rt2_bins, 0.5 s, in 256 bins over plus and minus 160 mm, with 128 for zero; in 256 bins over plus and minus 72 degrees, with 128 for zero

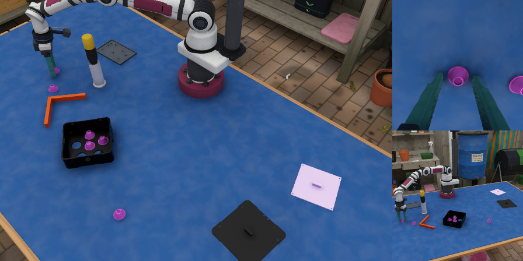R 342 -463 16, 6 -4 -100, 55 84 0, 46. Camera 776 697 961, -47 -44 -77, -68 73 0

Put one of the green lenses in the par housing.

0 129 128 125 128 128 128 109
